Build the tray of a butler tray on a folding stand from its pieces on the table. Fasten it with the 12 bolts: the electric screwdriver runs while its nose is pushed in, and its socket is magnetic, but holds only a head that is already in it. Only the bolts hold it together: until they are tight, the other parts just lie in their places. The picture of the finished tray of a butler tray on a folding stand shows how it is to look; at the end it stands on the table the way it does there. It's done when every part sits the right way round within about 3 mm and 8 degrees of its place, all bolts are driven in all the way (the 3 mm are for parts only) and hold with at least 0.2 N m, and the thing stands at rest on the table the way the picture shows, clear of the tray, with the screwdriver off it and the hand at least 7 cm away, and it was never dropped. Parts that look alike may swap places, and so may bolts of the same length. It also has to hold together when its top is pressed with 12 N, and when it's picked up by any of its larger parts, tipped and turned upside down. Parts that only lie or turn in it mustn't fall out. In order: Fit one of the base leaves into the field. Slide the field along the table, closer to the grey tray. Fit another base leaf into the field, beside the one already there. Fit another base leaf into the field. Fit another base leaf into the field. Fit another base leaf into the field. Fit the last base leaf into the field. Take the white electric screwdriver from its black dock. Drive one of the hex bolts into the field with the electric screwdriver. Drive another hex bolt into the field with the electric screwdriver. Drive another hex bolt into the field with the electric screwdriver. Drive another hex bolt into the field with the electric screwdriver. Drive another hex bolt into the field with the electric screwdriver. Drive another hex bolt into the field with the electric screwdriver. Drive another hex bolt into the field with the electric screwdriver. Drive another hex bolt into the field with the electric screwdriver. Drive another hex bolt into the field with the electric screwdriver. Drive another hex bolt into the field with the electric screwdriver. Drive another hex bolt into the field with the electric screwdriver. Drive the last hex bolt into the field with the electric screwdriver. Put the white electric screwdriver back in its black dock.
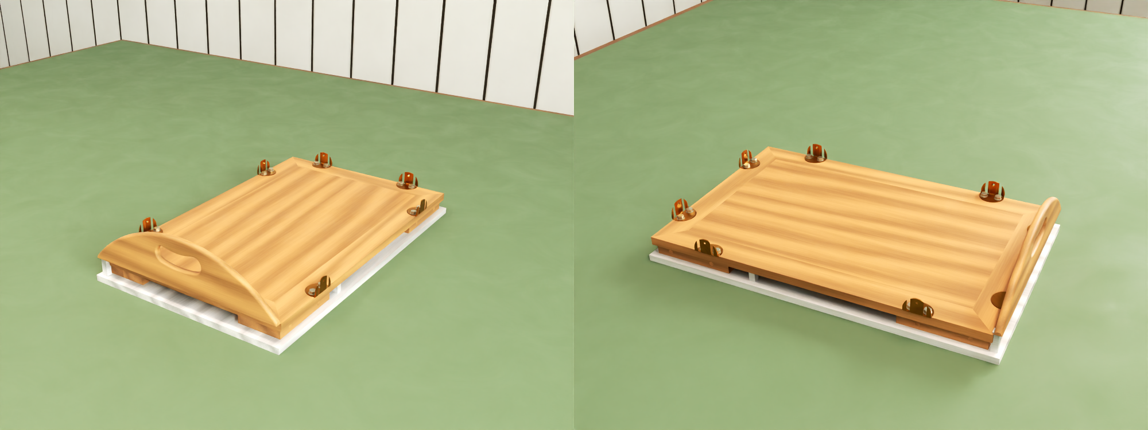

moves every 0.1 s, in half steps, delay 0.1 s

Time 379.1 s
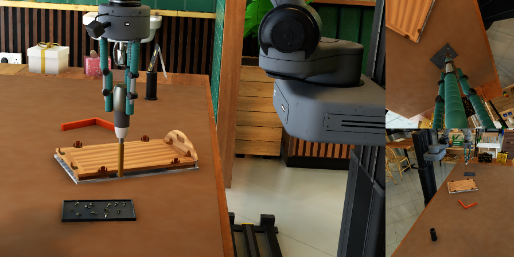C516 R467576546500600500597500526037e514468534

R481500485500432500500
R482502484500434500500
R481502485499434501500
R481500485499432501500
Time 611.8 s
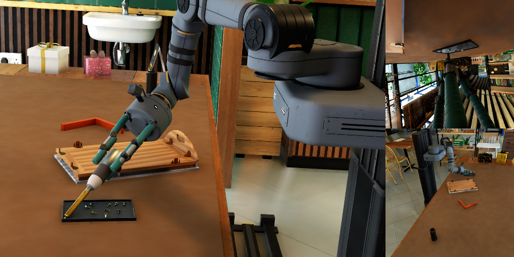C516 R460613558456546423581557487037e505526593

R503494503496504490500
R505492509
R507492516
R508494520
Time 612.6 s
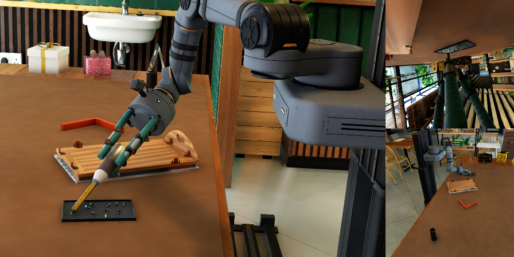C516 R462612564457547423584552485037e507525596

hold
R500498500
hold
hold
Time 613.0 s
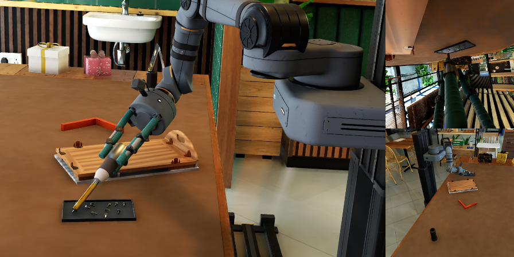C516 R463612564457547423584552485037e507525597

hold
hold
hold
hold
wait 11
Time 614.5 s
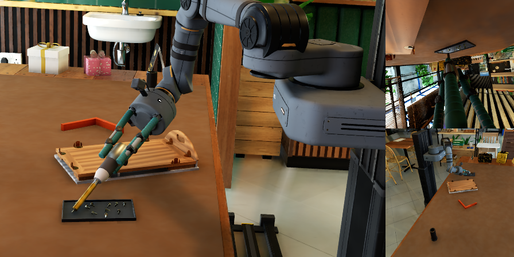C516 R463612564457547423584552485037e507525597

hold
hold
hold
hold
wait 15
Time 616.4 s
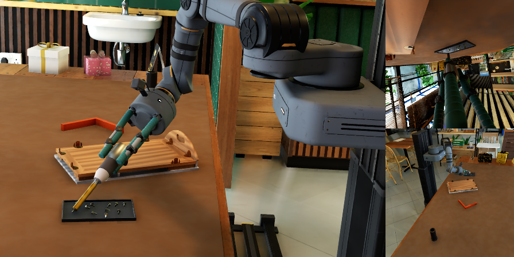C516 R463612564457547423584552485037e507525597

hold
hold
hold
hold
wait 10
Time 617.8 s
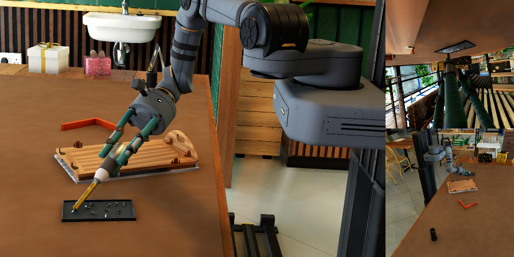C516 R463612564457547423584552485037e507525597

hold
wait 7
R501492501
R498480504506498500500
R498462510513498499500
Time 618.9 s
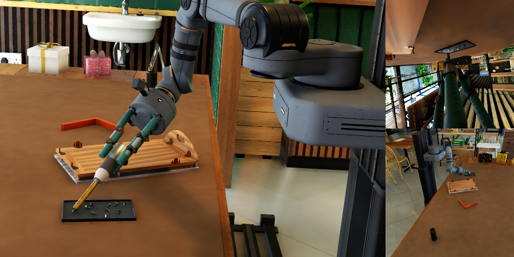C516 R463611564457547423584552485037e507525597

R500444514519496496500
R501432521524494497500e510416452
R496426525528492495500
R494430520533490494500
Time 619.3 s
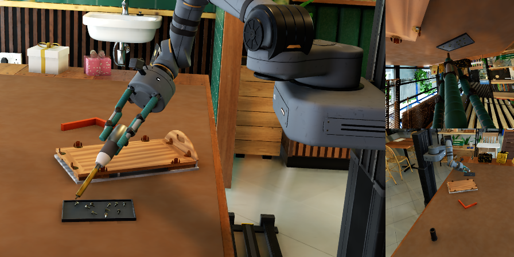C516 R462601568460559430586551494037e509509589

R490440518534488493500
R490454515533488494500
R487460515533490494500
R485464514533490491500
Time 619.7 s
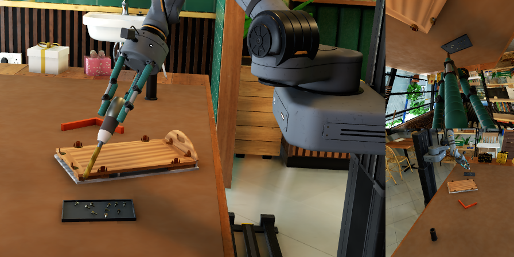C516 R461588572469577445588545514037e510493575

R483468511533488491500
R480474511533486491500
R481480509531486490500
R481486509531488490500
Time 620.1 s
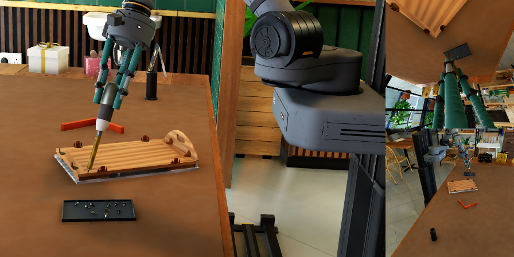C516 R457581575479591464589533532037e508486564

R481492506531488490500
R484496507530486488500
R487498512530484488500
R489502521526484489500
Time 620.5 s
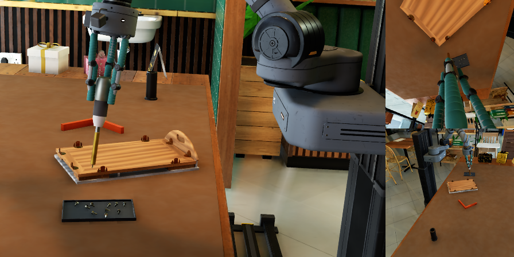C516 R453579576491599485587515547037e504484555

R491504528517484492500
R495504532511486495500
R500502530506488497500
R504500521503492500500
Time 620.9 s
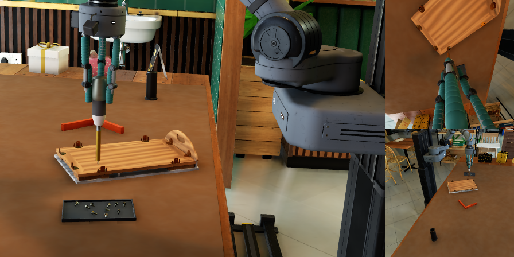C516 R451580582499600500581501558037e500486553

R504498510
hold
hold
hold
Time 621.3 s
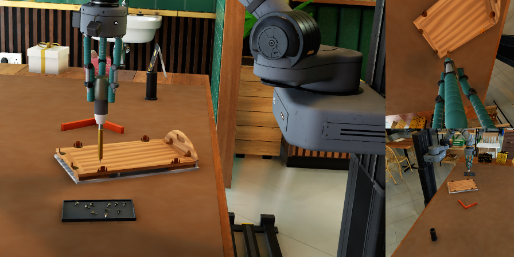C516 R452580585498600501579501561037e500486555

hold
hold
hold
hold
R500498500
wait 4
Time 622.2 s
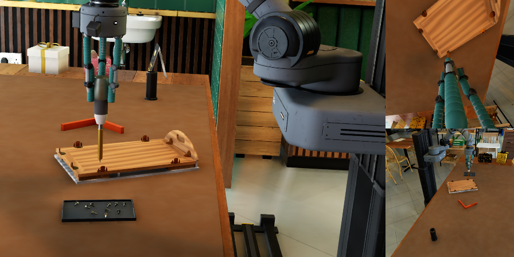C516 R452581585499600501579501561037e500486555

hold
hold
hold
hold
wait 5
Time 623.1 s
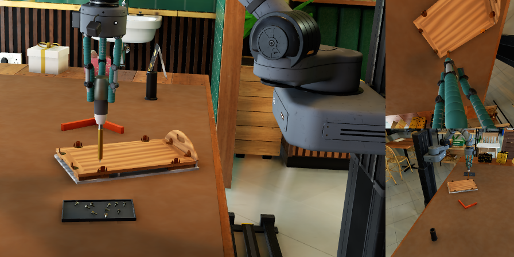C516 R452581585499600501579501561037e500486555

hold
hold
hold
hold
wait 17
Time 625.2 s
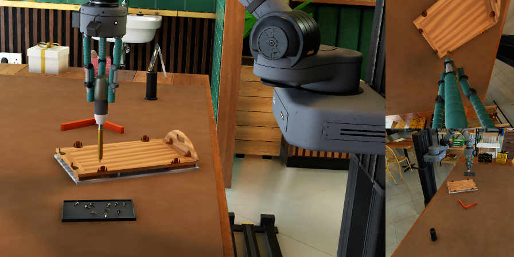C516 R452581585499600501579501561037e500486555

hold
hold
hold
hold
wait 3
